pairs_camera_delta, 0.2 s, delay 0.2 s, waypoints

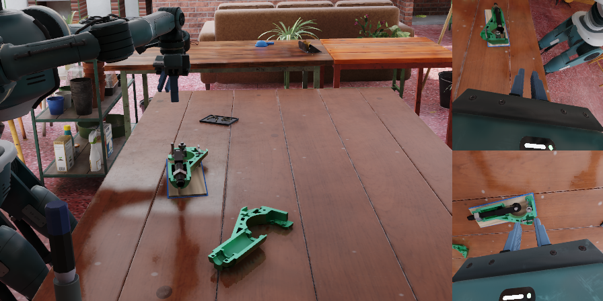R -141 -149 1597, 3 94 34, -11 -33 94, 27. L -197 -200 1851, -22 81 -55, -96 -7 27, 15. Base. Camera 591, -2 -94 -34

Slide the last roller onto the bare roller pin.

R: position x=+2 y=+52 z=+19 rotation rx=+0.3 ry=-0.1 rz=+0.2 | L: position x=+2 y=+51 z=+19 rotation rx=+0.2 ry=+0.5 rz=-0.6 | base forward=+0 left=+1 turn_left=+0.0
